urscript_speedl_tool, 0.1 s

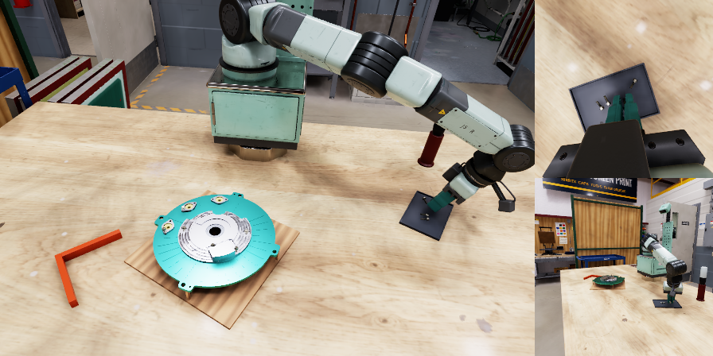R 442 571 627, -27 93 26, 69 0 72, 8. Camera 600, 2 62 78, 100 -3 0

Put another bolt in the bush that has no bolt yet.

speedl(in_tool([0.053, -0.099, -0.043, -0.27, -0.26, 0.73]), a=5)
rq_move(254)
